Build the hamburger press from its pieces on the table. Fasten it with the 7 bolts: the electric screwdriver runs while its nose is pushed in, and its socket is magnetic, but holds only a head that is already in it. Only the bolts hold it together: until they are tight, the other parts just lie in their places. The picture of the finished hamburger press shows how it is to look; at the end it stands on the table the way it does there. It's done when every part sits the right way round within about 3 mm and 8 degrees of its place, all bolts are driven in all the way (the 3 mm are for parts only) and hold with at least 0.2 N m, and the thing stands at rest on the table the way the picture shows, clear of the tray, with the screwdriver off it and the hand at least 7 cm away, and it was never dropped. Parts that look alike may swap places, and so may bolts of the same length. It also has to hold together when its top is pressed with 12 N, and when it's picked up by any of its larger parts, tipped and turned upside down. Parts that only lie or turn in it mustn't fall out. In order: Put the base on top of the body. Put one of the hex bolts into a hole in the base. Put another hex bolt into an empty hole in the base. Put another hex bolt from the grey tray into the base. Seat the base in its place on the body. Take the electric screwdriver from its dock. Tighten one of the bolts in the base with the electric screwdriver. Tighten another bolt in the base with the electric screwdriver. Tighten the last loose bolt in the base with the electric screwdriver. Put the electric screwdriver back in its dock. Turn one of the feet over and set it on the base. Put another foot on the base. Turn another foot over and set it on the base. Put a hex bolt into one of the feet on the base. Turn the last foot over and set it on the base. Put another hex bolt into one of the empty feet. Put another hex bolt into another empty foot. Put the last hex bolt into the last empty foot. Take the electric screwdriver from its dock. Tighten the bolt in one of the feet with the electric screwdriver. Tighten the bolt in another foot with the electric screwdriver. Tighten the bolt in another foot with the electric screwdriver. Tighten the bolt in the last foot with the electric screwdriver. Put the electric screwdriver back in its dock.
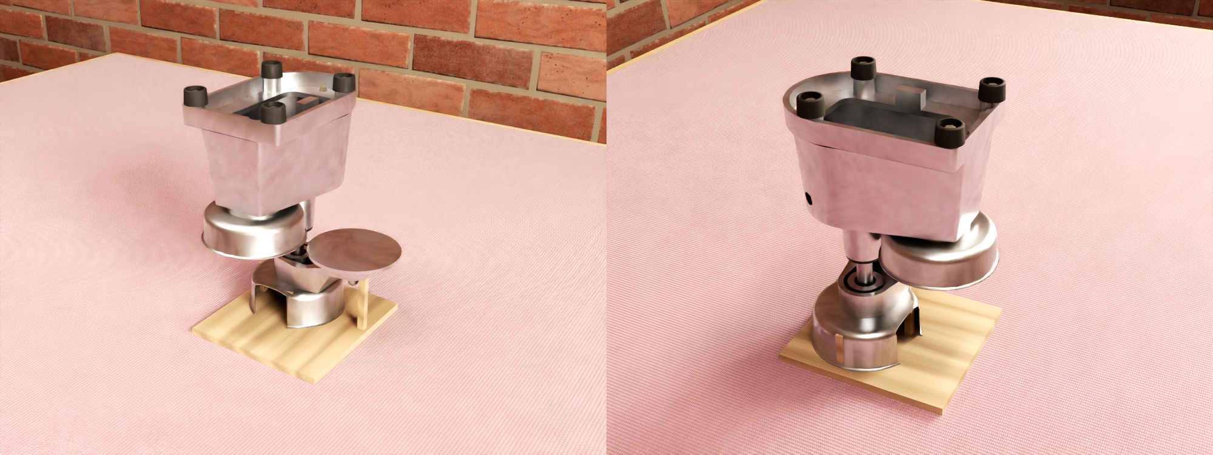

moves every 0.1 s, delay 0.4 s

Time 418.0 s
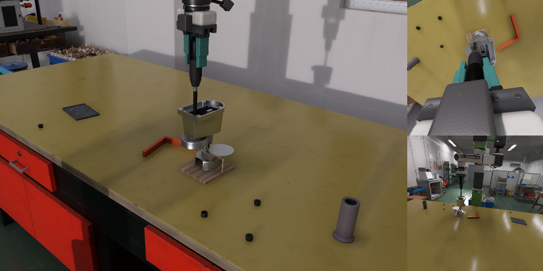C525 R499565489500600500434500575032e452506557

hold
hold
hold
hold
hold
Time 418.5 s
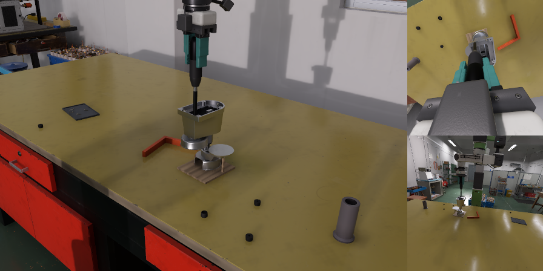C525 R499565489500600500434500575032e452506557

hold
hold
hold
hold
hold
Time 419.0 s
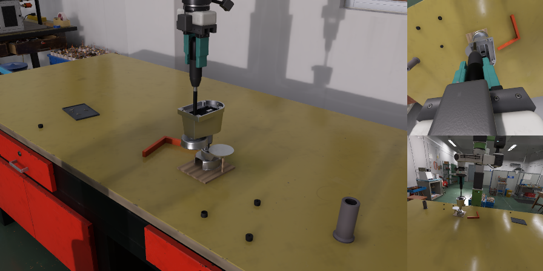C525 R499565489500600500434500575032e452506557

hold
hold
hold
hold
hold
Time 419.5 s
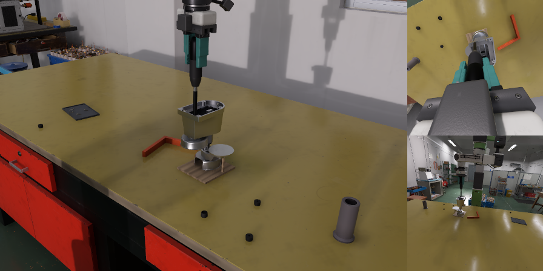C525 R499565489500600500434500575032e452506557

hold
hold
hold
R500499499
R500498499
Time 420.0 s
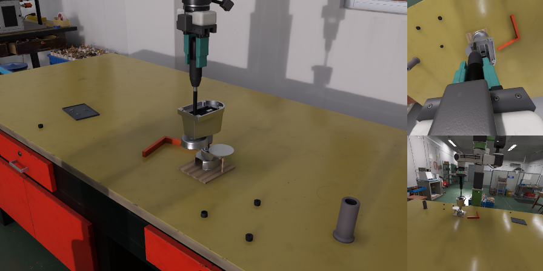C525 R499565489500600500434500575032e452506557

R500497500
hold
hold
hold
R500500500
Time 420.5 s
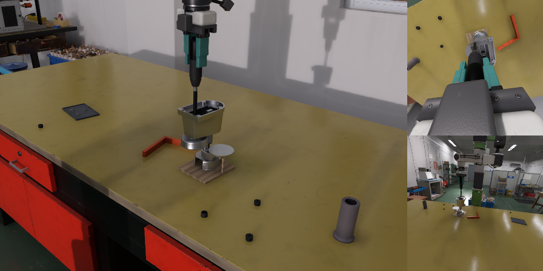C525 R499565489500600500434500575032e452506557

R500501500
hold
hold
hold
hold
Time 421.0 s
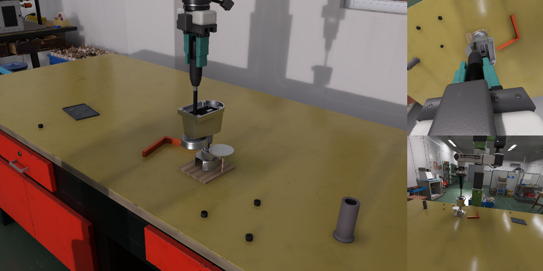C525 R499565489500600500434500575032e452506557

hold
hold
hold
hold
hold
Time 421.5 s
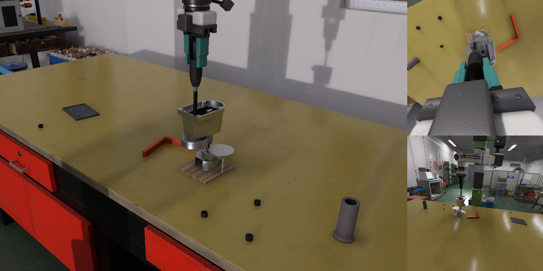C525 R499565489500600500434500575032e452506557

hold
hold
hold
hold
hold
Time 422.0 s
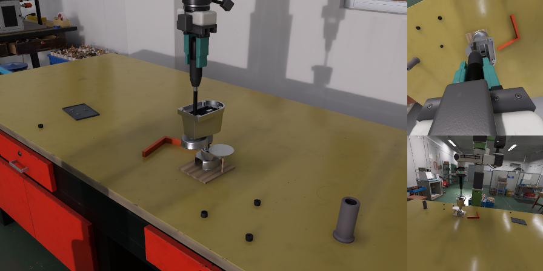C525 R499565489500600500434500575032e452506557

hold
hold
hold
hold
hold
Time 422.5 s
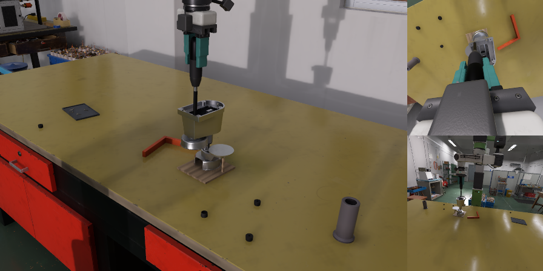C525 R499565489500600500434500575032e452506557

hold
hold
hold
hold
hold
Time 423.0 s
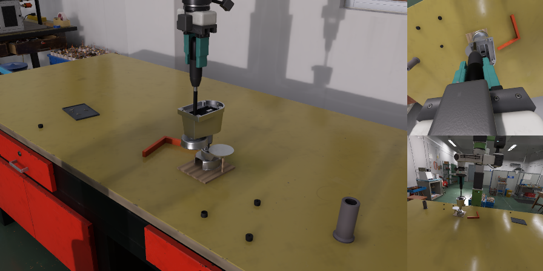C525 R499565489500600500434500575032e452506557

hold
hold
hold
hold
hold
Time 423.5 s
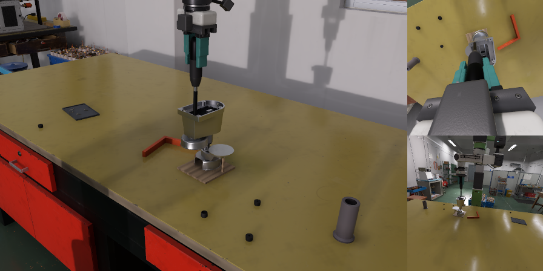C525 R499565489500600500434500575032e452506557

hold
hold
hold
hold
hold
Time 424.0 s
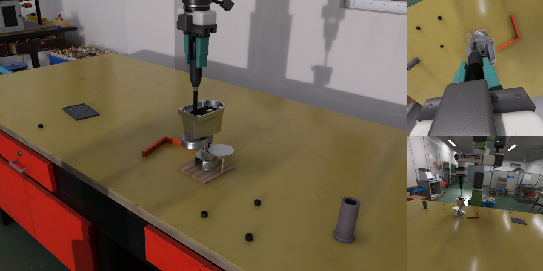C525 R499565489500600500434500575032e452506557

hold
R500500499
hold
hold
hold
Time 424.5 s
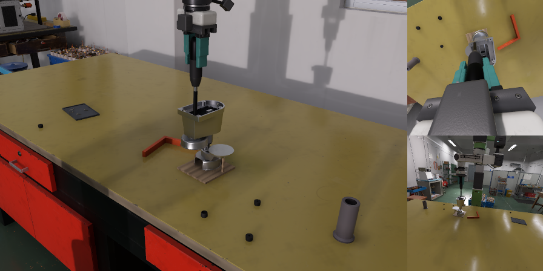C525 R499565489500600500434500575032e452506557

R500501500
hold
hold
hold
hold
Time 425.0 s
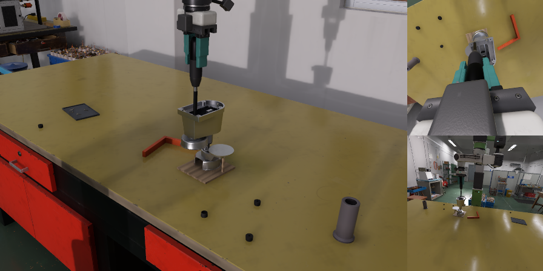C525 R499565489500600500434500575032e452506557

hold
hold
hold
hold
hold
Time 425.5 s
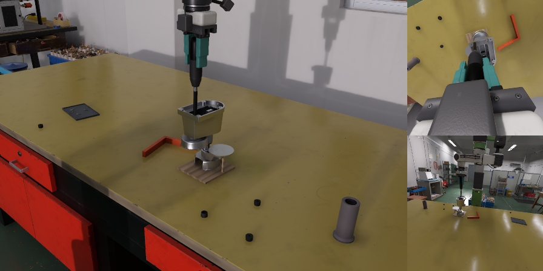C525 R499565489500600500434500575032e452506557

hold
hold
hold
hold
hold
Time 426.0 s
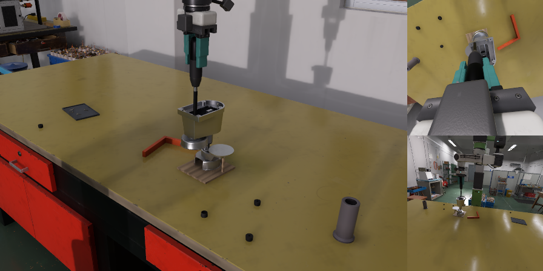C525 R499565489500600500434500575032e452506557

hold
hold
hold
hold
hold
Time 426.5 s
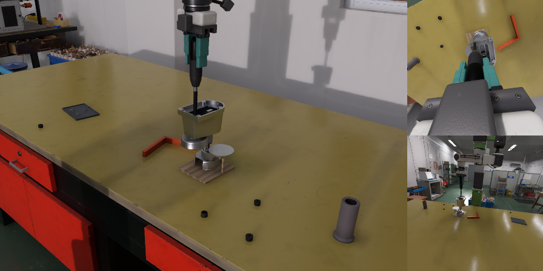C525 R499565489500600500434500575032e452506557

hold
hold
hold
hold
hold
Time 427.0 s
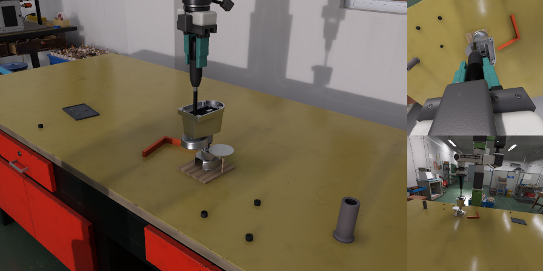C525 R499565489500600500434500575032e452506557

hold
hold
hold
hold
hold
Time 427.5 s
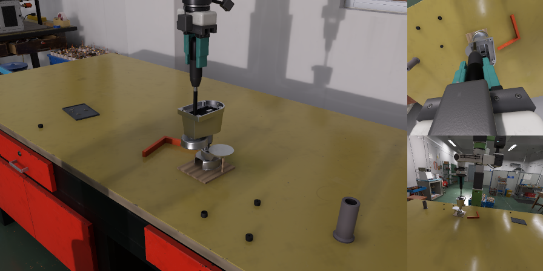C525 R499565489500600500434500575032e452506557

hold
hold
hold
hold
hold
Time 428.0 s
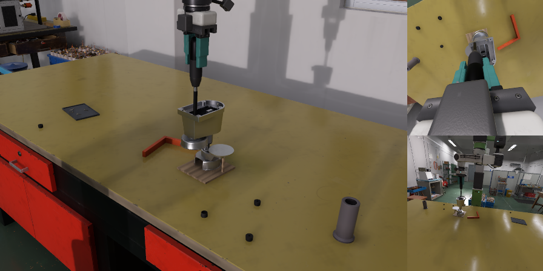C525 R499565489500600500434500575032e452506557

R500500499
R501498500
R501498500
hold
R500498499
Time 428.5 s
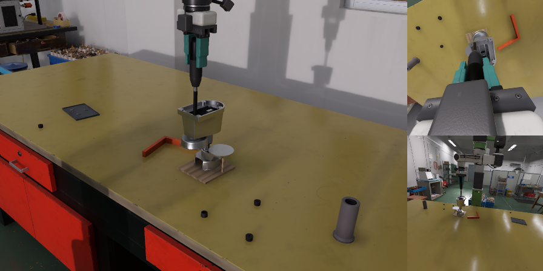C525 R499565489500600500434499575032e453506557

hold
R500499500
R500501500
hold
hold
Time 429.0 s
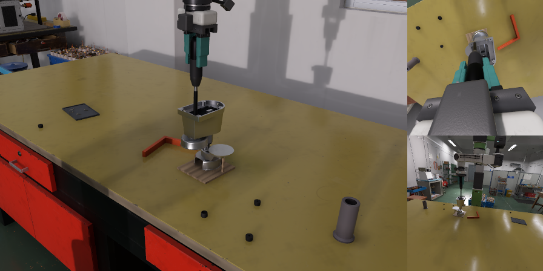C525 R499565489499600501434499575032e453506557

hold
hold
hold
hold
hold
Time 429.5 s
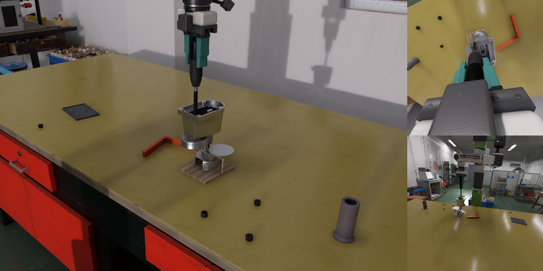C525 R499565489500600500434499575032e453506557

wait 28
R500498500
hold
R499498499
R499499499
hold
hold
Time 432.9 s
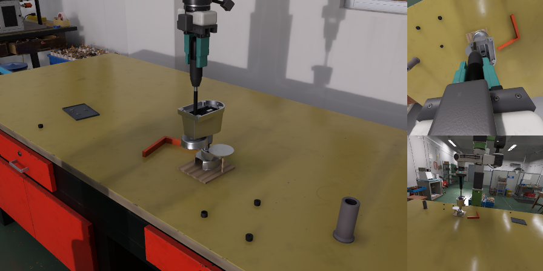C525 R499565489500600500434500575032e452506557

hold
hold
hold
hold
hold
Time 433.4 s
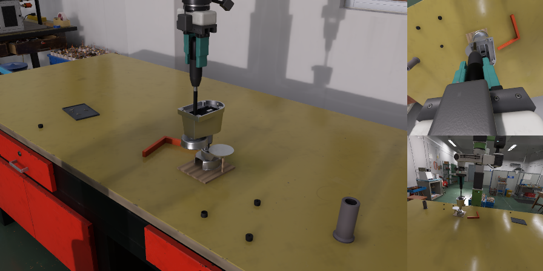C525 R499565489500600500434500575032e452506557

hold
hold
hold
hold
hold
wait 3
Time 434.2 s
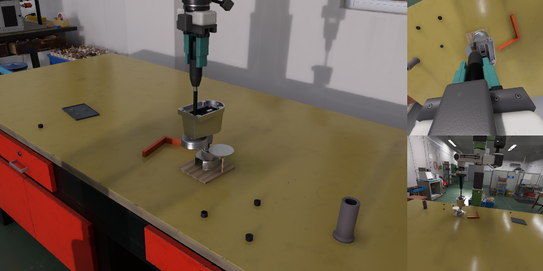C525 R499565489500600500434500575032e452506557

hold
hold
hold
hold
hold
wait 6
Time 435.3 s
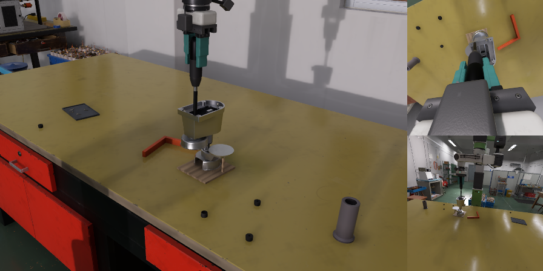C525 R499565489500600500434500575032e452506557

hold
hold
hold
hold
hold
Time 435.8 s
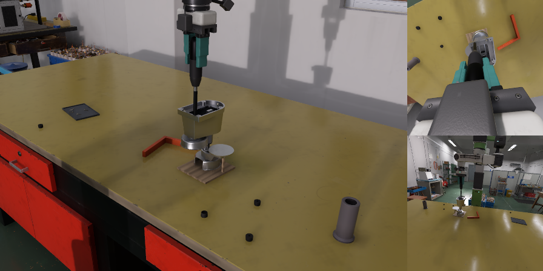C525 R499565489500600500434500575032e452506557

hold
hold
R500500499
hold
R500500499
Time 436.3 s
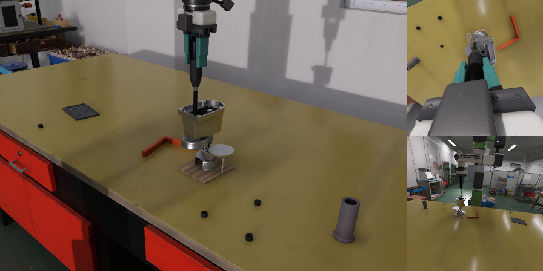C525 R499565489500600500434500575032e452506557

hold
hold
hold
hold
hold
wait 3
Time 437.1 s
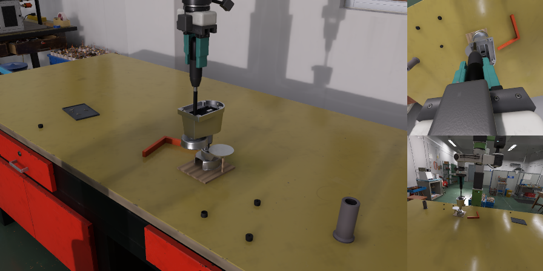C525 R499565489500600501434499575032e453506557

hold
hold
hold
hold
hold
hold
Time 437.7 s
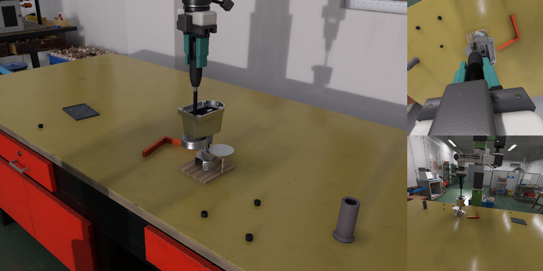C525 R499565489500600501434499575032e453506557

hold
hold
hold
hold
hold
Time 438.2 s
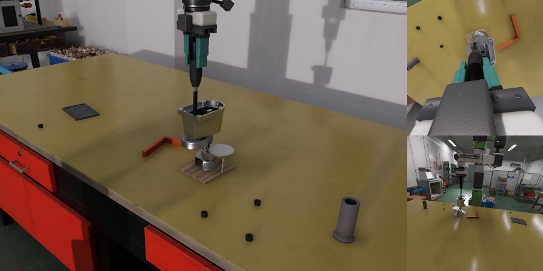C525 R499565489500600501434499575032e453506557

hold
hold
hold
hold
hold
